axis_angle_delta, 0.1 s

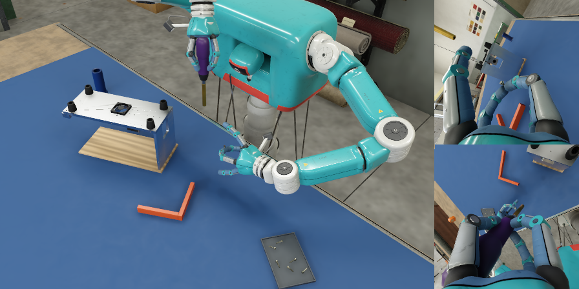R 423 115 357, 30 33 -89, -95 2 -31, 24, tips 0 -22 121, 17 0 118, 0 16 119, -20 0 120. L 429 200 124, 8 -99 -13, -96 -4 -26, 0, tips 0 5 111, 75 0 122, 0 -5 111, -77 0 122. Base. Camera 1054 800 910, -53 -53 -66, -71 70 1

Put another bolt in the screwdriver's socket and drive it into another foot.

right position: 0.0 0.0 0.1; gripper: 1.0; thumb: -0.1 2.6 -1.8; index: -2.2 -1.1 -1.4; middle: -0.5 -1.4 -0.7; ring: 3.1 -1.0 -2.1
left position: -0.3 -3.1 0.2; rotation: -0.98 0.19 0.04 5.3; thumb: 0.0 -0.5 -0.4; index: 0.0 0.0 0.0; middle: 0.0 0.9 -0.8; ring: 0.1 0.0 0.1
